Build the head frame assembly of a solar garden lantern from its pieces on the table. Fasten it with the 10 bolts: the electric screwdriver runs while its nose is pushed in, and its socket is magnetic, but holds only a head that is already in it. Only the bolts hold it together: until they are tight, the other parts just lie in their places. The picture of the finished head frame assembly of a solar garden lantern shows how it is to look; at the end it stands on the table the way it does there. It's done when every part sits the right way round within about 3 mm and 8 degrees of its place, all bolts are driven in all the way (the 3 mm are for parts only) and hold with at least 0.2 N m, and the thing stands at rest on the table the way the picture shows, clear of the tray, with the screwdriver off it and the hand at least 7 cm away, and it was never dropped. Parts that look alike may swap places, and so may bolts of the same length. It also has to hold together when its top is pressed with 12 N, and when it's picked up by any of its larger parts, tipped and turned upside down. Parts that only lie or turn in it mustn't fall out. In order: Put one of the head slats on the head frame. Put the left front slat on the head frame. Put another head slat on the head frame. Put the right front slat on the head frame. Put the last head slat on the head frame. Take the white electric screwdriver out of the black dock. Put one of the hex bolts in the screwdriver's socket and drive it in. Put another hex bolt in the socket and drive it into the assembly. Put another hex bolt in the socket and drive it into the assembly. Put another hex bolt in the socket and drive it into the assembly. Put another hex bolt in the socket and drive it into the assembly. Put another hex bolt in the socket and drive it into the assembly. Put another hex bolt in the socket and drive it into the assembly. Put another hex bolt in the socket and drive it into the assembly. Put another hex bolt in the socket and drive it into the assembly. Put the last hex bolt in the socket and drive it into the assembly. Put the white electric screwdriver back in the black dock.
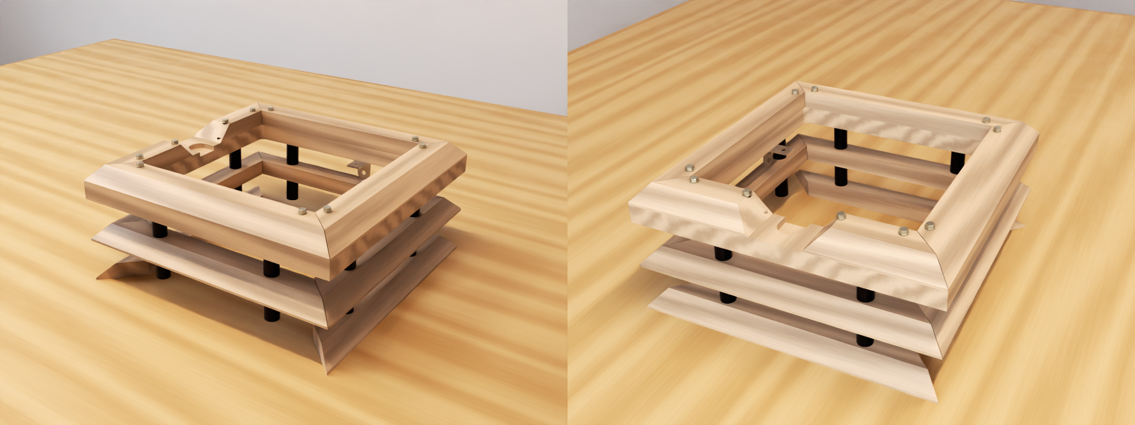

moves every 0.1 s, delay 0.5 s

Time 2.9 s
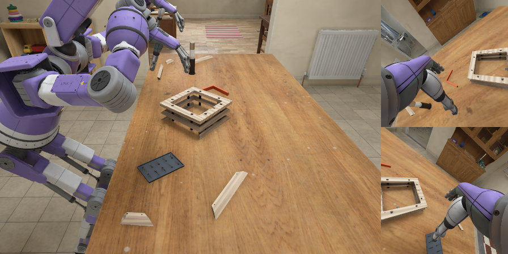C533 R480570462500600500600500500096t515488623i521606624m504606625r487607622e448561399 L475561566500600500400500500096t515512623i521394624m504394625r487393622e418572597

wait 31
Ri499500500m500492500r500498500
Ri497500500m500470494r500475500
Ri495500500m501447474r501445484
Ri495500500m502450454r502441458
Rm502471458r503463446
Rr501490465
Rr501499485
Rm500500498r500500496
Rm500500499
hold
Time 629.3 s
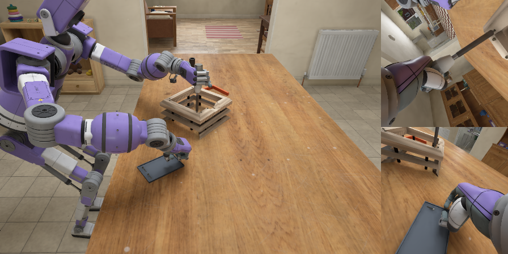C533 R484645430482597519585505552003t517534606i518560608m506543574r490540566e402584394 L522588480600507502498497600000t535436603i519463568m505464568r491467563e433609557

hold
L501505500
hold
hold
hold
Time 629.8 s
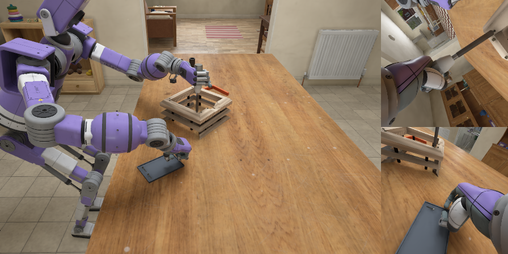C533 R484645430482597519585505552003t517534606i518560608m506543574r490540566e402584394 L522588480600507502498497600000t535436603i520463568m506464568r491467563e433609557

hold
hold
L500505500
hold
hold
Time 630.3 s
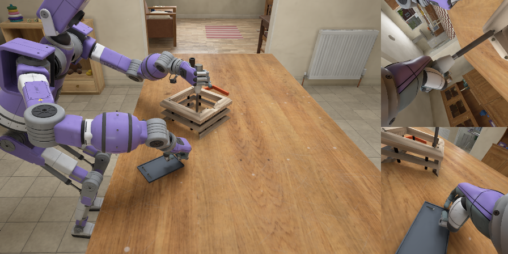C533 R484645430482597519585505552003t517534606i518560608m506543574r490540566e402584394 L522588480600507502498497600000t535436603i520463568m506464568r491467563e433609557

hold
hold
R499501501501501500500
R496503505
R493506510500502500500 L501505500
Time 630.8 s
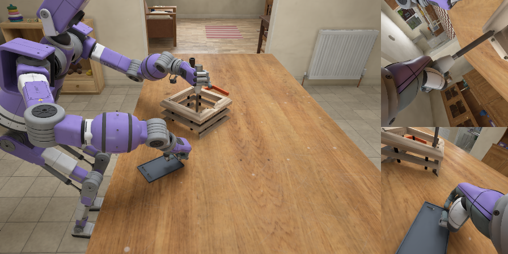C533 R484645430482597519585505552003t517534606i518560608m506543574r490540566e402584394 L522588480600507502498496600000t535436603i520463568m506464568r491467563e433609557

R491508515500503500500
R491509515500503500500
R493509511500503500500 Li501492490
R497508507 L500505500
R499508502 Lm500490491
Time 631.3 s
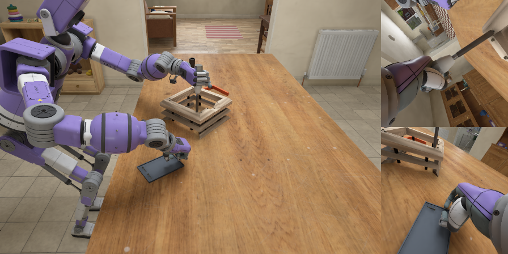C533 R483646431483596520586505551003t517534606i518560608m506543574r490540566e401584393 L522588480600507502498496600000t535436603i520463568m506464568r491467563e433609557

R500507500
R501504500
hold
L501505500
R500502500i499502501
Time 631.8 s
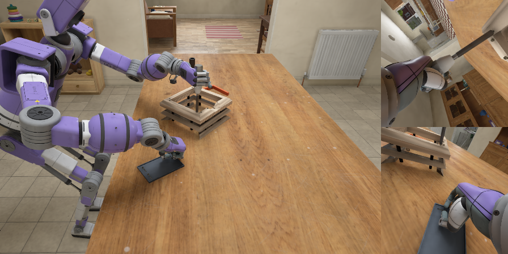C533 R480651437484597521588505547003t517534606i518560608m506543574r490540566e399585392 L522589480600507502498496600000t535436603i520463568m506464568r491467563e432609557

hold
Ri499503501
L501505500
Lm500491490
Rt500504500i500497501
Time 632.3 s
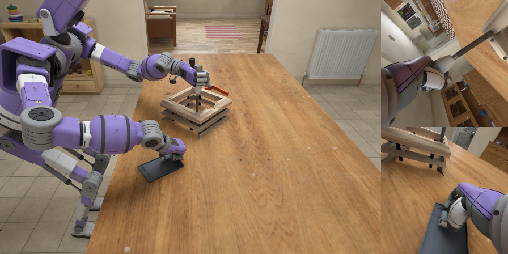C533 R480651437484597521588504547002t517534606i519559607m506543574r490540566e399585393 L522589480600507502498497600000t535436603i520463568m505464568r491467563e432610557

Rt500505500 L500505500
Ri500496501
Ri500496501 L501505500
Rt500501500i500496500 L501505500
Rt500502500i500496500
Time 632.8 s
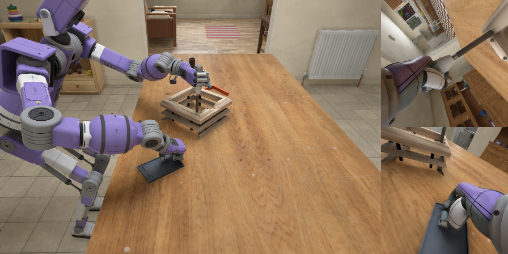C533 R480651437484597521588504547003t517534606i518559607m506543574r490540566e399585393 L522589480600507502498497600000t535436603i520463568m505464568r491467563e432610557

Rt500504500
Rt500500499i500499500
Rt500502497i500498498m500500499r500500499 L501505500
Ri501497498m500500497r500500497
R499501499t501503499m500500497 L500505500
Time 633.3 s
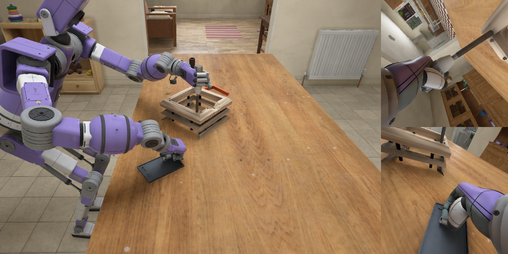C533 R480652437484597521588504547000t517539607i519553608m506543574r490540566e399585393 L522589480600507502498497600000t535436603i520463568m505464568r491467563e432610557

R497501498m500500497r500500497 L500505500
R495501497m500500497r500500497
R494502496m500500497
R494502495t500502499m500500497r500501498 L501506500
R494502496m500501498r500501498
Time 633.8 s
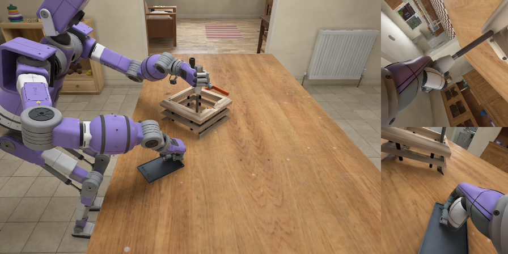C533 R480652437484597521588504547000t517539605i519552607m506543572r490541564e399585392 L522589480600507502498497600000t535436603i520463568m505464568r491467563e432610557

R495501497
R495501496
R496502496 Li501492490
R498501498
Rt500501499i500498499
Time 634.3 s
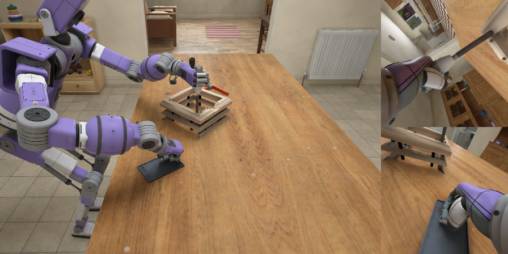C533 R477652435484597521588505547000t518540606i520552608m506544567r490541560e396585391 L522589480600507502498497600000t535436603i520463568m505464568r491467563e432610557

Rt500501500i500499500
Rt500499500i500501500
Rt500498500i500502500
Rt500497500i500503500
Rt500497500i500503500 Lr499489490
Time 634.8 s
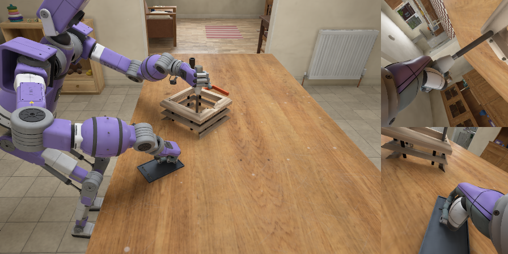C533 R475652434484597521588505547000t518540606i519552608m506544567r490542559e395584390 L522589480600507502498497600000t535436603i520463568m505464568r491467563e432610557

Rt500496500i499507500m500500502r500499502 Lm501490491
Ri499507500m500499505r500499504
R500501500i499507501m500500505r500499505
Ri499504501m500500505r500500504
Ri499503501r500500503 Lr499490489
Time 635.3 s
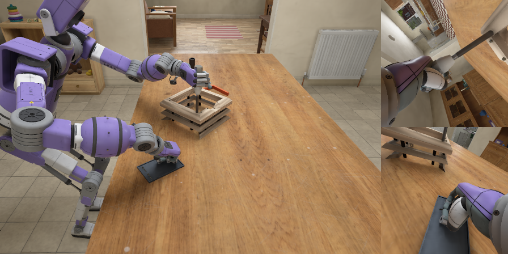C533 R475652434484597521588505547000t518537606i520554607m506544567r490542559e395584390 L522589480600507502498497600000t535436603i520463568m505464568r491467563e432610557

Ri499502501
Ri499501501
Ri499500501
hold
Lm500490490
